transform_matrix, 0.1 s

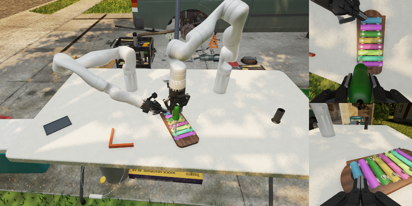R 352 -73 44, -7 89 -46, 100 8 0, 0. L 516 -1 193, 0 0 -100, -41 91 0, 36. Camera 1209 -29 790, -78 -9 -62, -9 100 -3
right matrix: -0.035 0.997 -0.068 0.352 0.455 0.076 0.887 -0.073 0.890 0.000 -0.456 0.044; gripper: 0.000
left matrix: -0.913 -0.408 -0.005 0.516 -0.408 0.913 0.000 -0.001 0.004 0.002 -1.000 0.193; gripper: 0.036

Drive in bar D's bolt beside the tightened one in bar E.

right matrix: -0.032 0.997 -0.066 0.353 0.467 0.073 0.881 -0.074 0.884 -0.003 -0.468 0.038
left matrix: -0.912 -0.409 -0.003 0.511 -0.409 0.912 -0.002 -0.003 0.004 -0.001 -1.000 0.200; gripper: 0.026
